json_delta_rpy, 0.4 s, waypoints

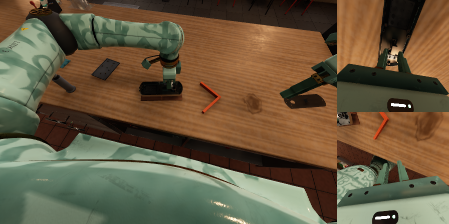R 436 -308 211, -17 38 -91, 38 -83 -41, 25. L 490 88 85, 1 1 -100, 97 25 1, 27. Base. Camera 160 14 507, 40 9 -91, 23 -97 0

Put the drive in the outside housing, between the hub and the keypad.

{"right": {"position": {"x": 0.1, "y": 0.2, "z": -0.1}, "rotation": {"roll": 0.0, "pitch": 0.1, "yaw": 0.0}}, "left": {"position": {"x": -3.1, "y": 6.3, "z": -8.1}, "rotation": {"roll": 0.0, "pitch": 0.0, "yaw": -0.1}, "grip": 0.00}}
